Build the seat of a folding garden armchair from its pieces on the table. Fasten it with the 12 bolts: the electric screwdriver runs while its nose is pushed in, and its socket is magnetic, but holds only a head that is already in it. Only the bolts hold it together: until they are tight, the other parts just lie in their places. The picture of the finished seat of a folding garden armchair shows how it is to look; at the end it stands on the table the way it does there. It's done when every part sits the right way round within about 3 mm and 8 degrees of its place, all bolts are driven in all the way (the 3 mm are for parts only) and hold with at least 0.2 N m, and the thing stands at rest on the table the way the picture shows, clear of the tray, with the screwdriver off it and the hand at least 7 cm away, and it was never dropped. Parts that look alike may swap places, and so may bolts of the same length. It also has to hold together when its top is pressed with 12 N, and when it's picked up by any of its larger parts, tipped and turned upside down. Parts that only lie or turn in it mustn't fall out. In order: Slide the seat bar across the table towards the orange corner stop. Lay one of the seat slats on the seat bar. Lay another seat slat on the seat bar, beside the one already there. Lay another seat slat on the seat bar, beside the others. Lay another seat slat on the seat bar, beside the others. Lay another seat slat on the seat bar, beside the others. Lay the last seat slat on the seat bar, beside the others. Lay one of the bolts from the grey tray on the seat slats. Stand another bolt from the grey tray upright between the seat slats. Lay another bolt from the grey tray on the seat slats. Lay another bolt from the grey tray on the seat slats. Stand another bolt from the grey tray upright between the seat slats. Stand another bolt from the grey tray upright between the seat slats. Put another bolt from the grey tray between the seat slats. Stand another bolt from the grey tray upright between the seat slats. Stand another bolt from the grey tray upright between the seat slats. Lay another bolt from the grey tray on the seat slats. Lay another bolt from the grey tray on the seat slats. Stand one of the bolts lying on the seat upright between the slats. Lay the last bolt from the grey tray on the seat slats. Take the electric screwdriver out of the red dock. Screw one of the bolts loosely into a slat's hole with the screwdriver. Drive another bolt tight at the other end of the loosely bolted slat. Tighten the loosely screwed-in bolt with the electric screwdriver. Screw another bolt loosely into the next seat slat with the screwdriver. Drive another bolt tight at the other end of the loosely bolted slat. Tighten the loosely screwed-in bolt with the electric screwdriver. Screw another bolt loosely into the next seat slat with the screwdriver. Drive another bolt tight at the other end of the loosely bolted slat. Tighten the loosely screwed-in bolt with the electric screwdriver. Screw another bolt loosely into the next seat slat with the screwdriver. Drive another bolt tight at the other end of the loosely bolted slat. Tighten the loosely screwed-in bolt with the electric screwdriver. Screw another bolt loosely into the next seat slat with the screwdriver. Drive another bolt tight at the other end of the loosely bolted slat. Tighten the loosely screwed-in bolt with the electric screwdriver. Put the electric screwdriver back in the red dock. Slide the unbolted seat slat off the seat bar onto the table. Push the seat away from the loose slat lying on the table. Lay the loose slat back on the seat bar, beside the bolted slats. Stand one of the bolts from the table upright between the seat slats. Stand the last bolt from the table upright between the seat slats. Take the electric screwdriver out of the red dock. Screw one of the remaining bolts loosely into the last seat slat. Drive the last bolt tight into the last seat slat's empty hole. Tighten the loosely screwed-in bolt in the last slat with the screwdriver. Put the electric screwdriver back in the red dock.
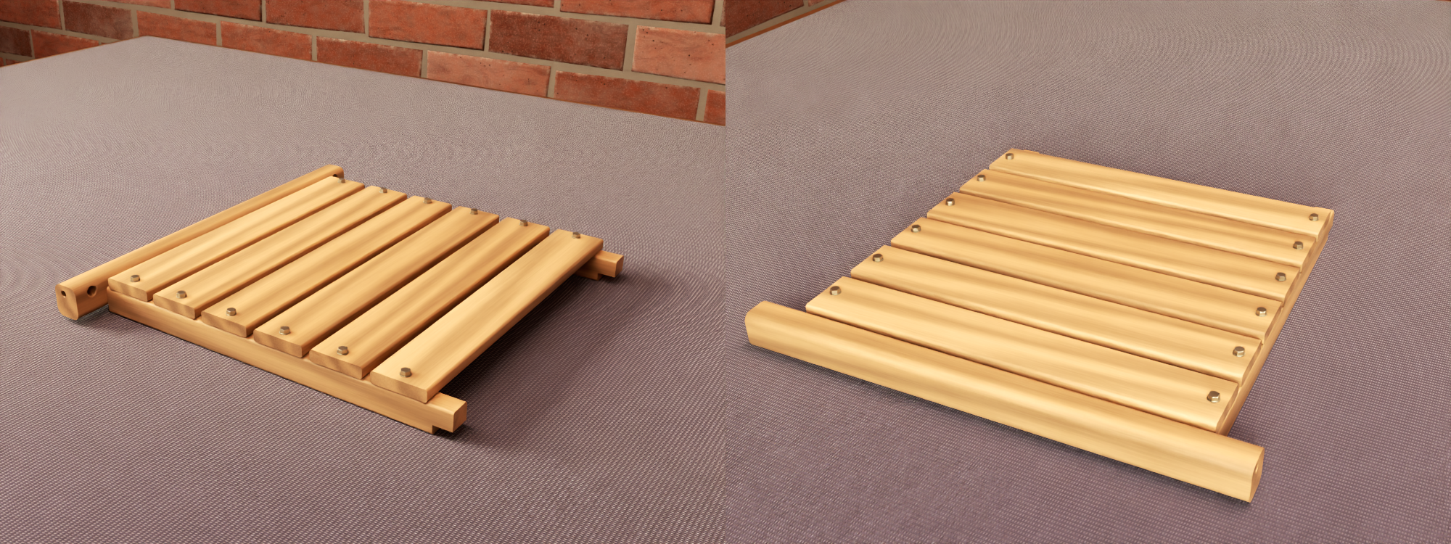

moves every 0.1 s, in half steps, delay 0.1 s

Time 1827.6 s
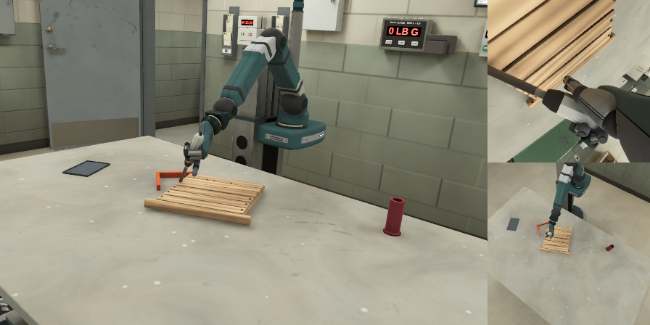C517 R461589551410525465543545422000t565596579i522532568m504534559e532507651

R504466532470514488500
R526474538470512484500
R552480540470508482500
R570484540472504482500
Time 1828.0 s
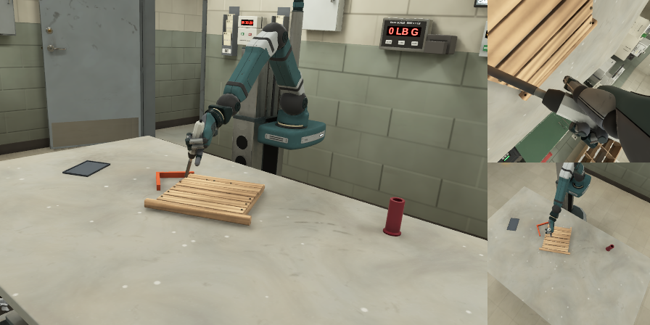C517 R463582557409526468539526412000t565596579i522532568m504534559e535502657

R578490540474502482500
R584492540474500482500
R582494542476498482500
R568500534480498484500
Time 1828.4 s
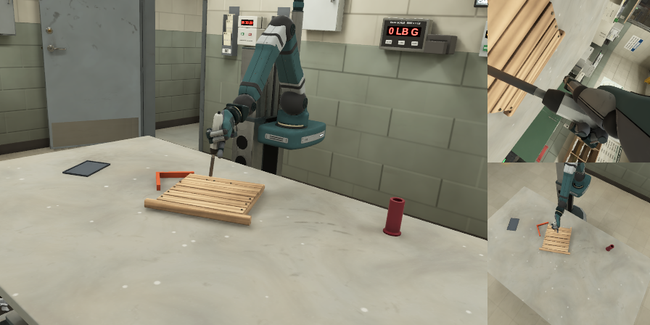C517 R481580567412531463539501408000t565596579i522532568m504534559e543494665

R550508524486498488500
R526512512492498492500
R508510502
R500506500
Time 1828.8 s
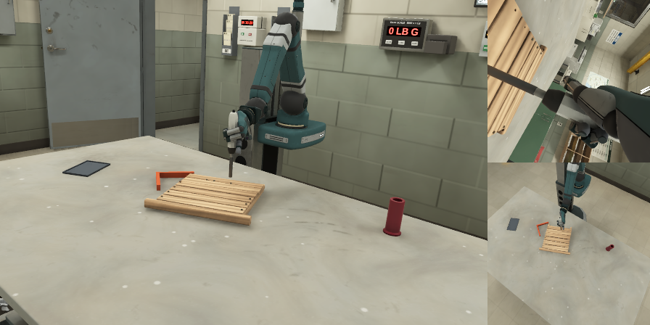C517 R490581571415534459540490409000t565596579i522532568m504534559e545493666

R500506500
R500506500500500500500
hold
R500502500
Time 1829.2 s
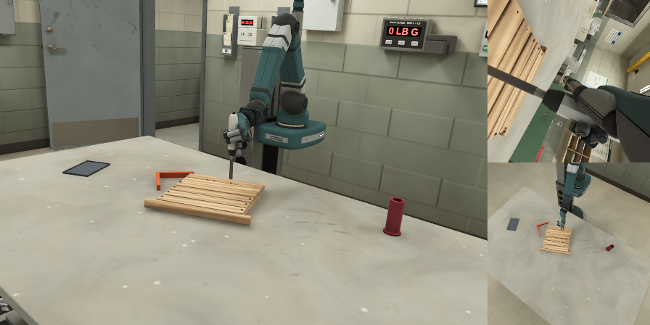C517 R489583571415534459540489409000t565596579i522532568m504534559e544493665

R500500500
hold
hold
hold
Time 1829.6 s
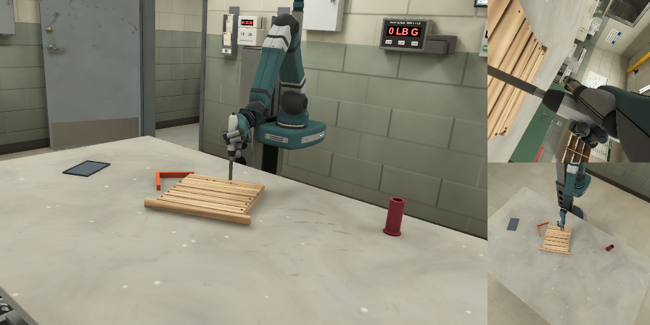C517 R489583571415533459540489409000t565596579i522532568m504534559e544494665

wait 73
R504500500
R506502500
R504504500
R502504500
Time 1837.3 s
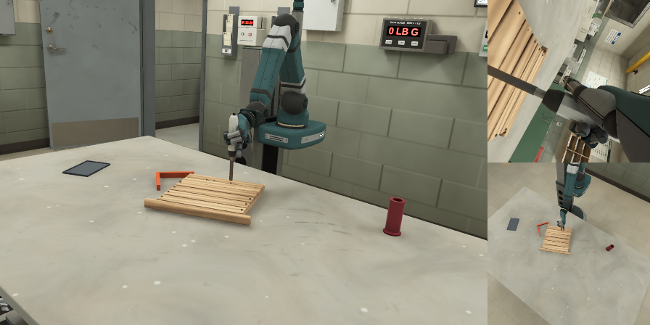C517 R490584571415533459540489409000t565596579i522532568m504534559e544494664

R500504500
R500504500
R500504502
R502504502
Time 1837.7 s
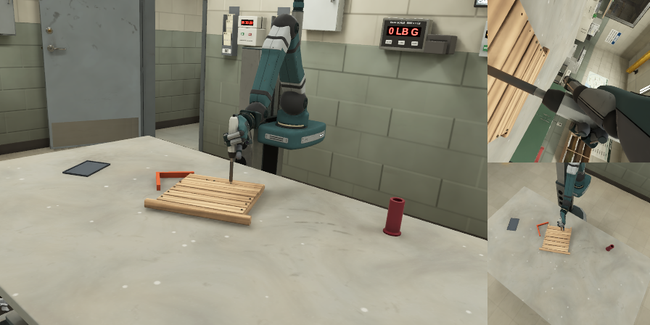C517 R490585571415533459540489409000t565596579i522532568m504534559e544494664

R502504500
hold
R500500500
hold
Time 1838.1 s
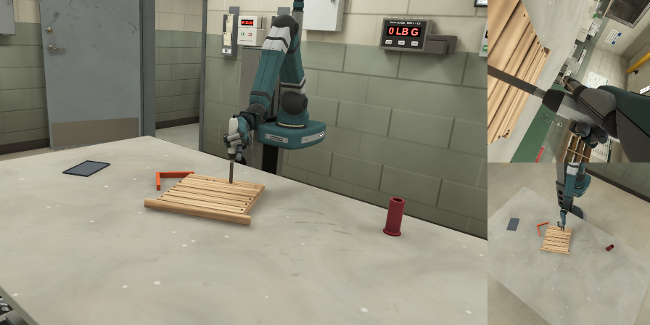C517 R490586571415533459540489409000t565596579i522532568m504534559e544495663

hold
hold
hold
hold
R502500500
hold
hold
R502498500
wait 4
R502500500
R502502500
hold
hold
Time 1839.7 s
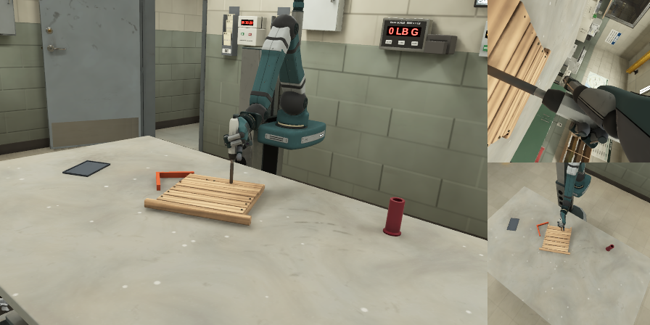C517 R490586571415533459540489409000t565596579i522532568m504534559e543495663

hold
hold
hold
hold
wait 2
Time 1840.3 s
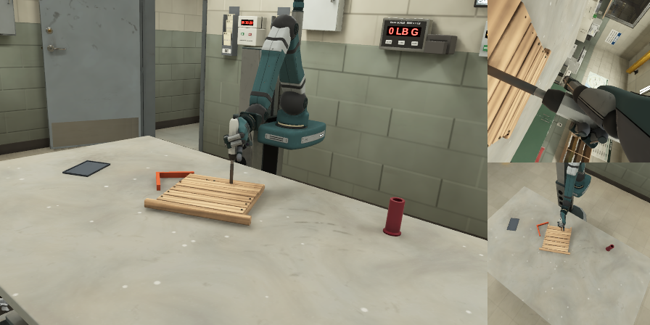C517 R490586571415533459540489409000t565596579i522532568m504534559e543495663

R502500500
R500504500
R498510498
hold
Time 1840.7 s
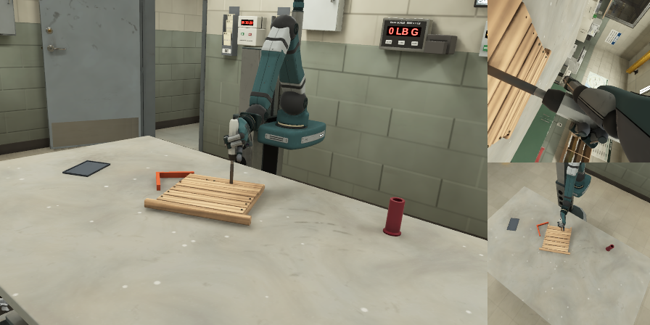C517 R490587571415533459540489409000t565596579i522532568m504534559e543495662

R498502502
R500496502
hold
hold
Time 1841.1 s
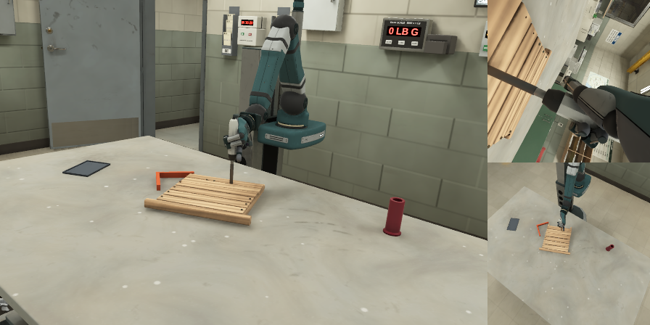C517 R490587571415534459540489409000t565596579i522532568m504534559e543495663

hold
hold
hold
hold
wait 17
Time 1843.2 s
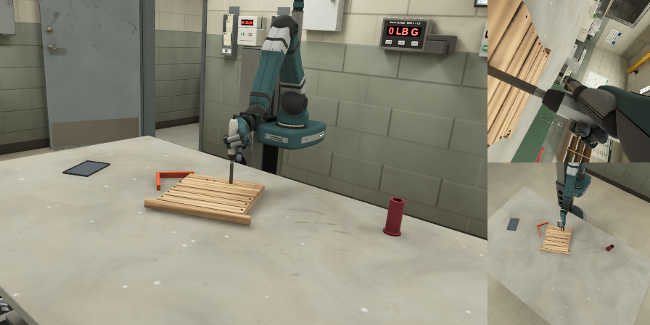C517 R490587571415534459540489409000t565596579i522532568m504534559e543495663

hold
hold
hold
hold
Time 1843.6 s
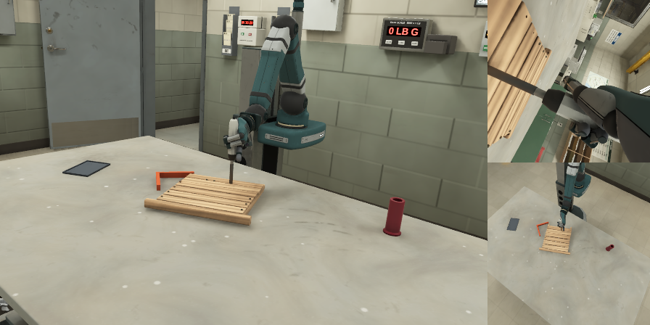C517 R490587571415534459540489409000t565596579i522532568m504534559e543495663

hold
hold
hold
hold
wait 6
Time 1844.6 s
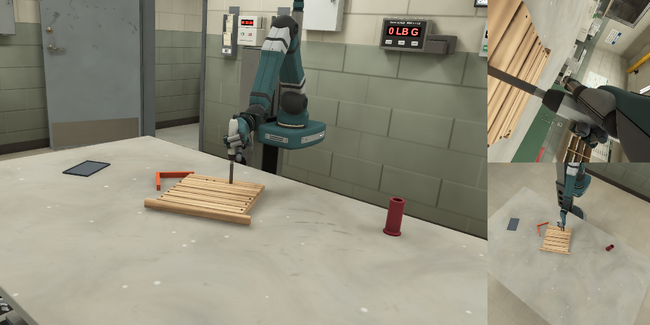C517 R490587571415534459540489409000t565596579i522532568m504534559e543495663

hold
hold
hold
hold
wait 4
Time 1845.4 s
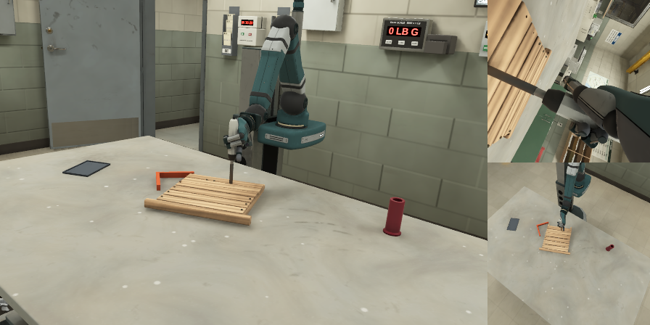C517 R490587571415534459540489409000t565596579i522532568m504534559e543495663

hold
hold
hold
hold
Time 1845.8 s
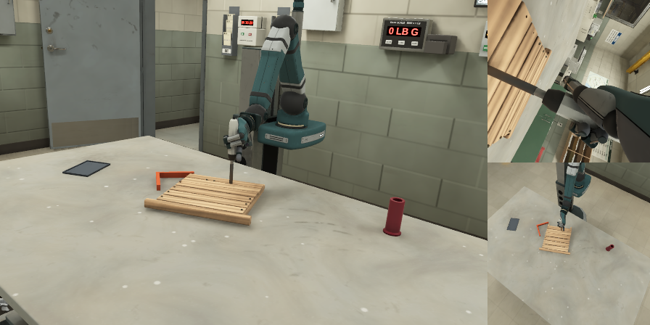C517 R490587571415534459540489409000t565596579i522532568m504534559e543495663

hold
hold
hold
hold
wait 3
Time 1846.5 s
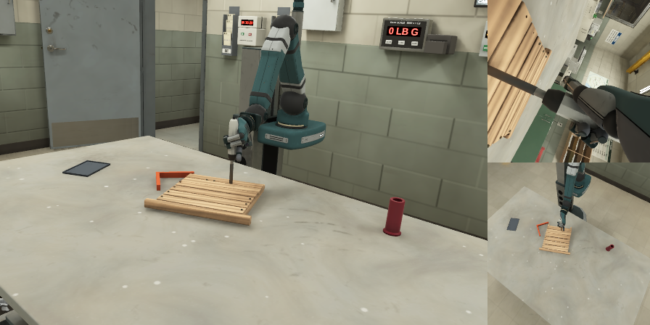C517 R490587571415534459540489409000t565596579i522532568m504534559e543495663

hold
hold
hold
hold
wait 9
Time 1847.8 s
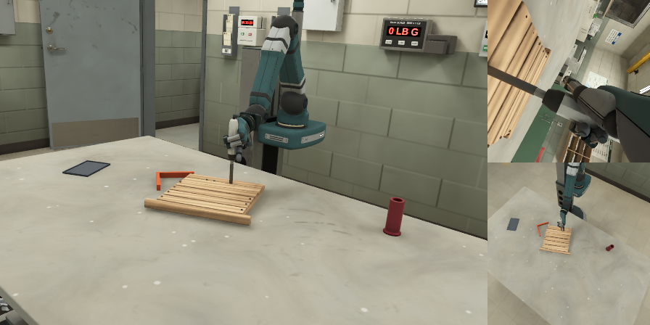C517 R490587571415534459540489409000t565596579i522532568m504534559e543495663

R500490500
R502472500
R508456496500498500500
R518456484500496500500
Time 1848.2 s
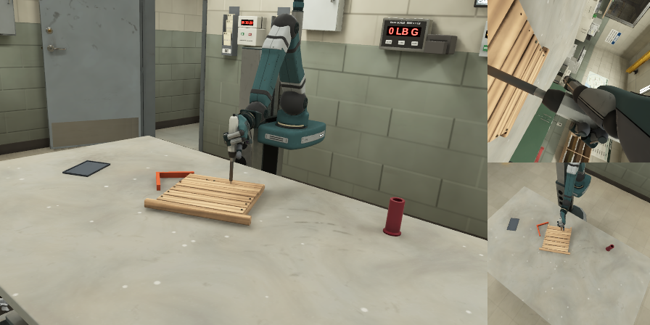C517 R490582570415533459540490409000t565596579i522532568m504534559e545493666

R530466464500492500500
R544482442502488498500
R554492428502486498500
R558496422500484500500
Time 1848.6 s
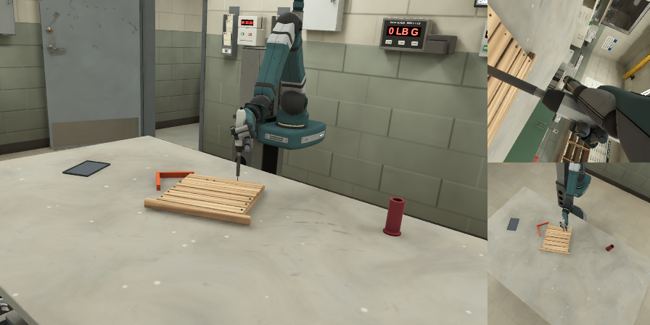C517 R497577562418534454546490412000t565596579i522532568m504534559e547492666

R558500428500486500500
R552506444500488500500
R540512464500492498500
R524514484
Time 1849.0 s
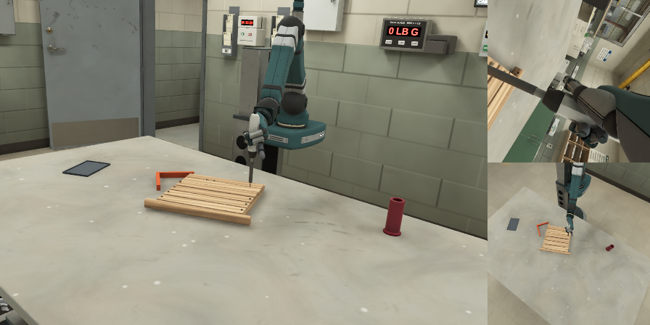C517 R507579548423533446554490416000t565596579i522532568m504534559e549496658

R512512496
R504508502500498500500
R502506502
R502506500
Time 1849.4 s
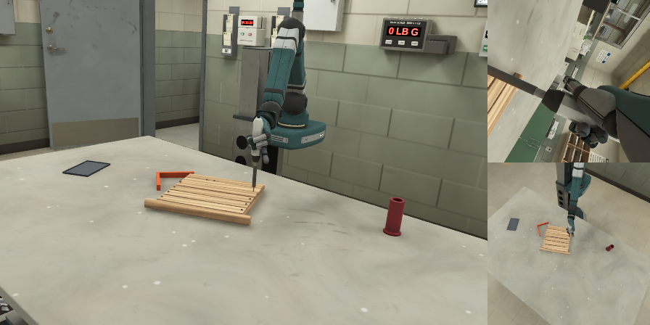C517 R509581547423533446555490417000t565596579i522532568m504534559e549497657

hold
hold
hold
hold
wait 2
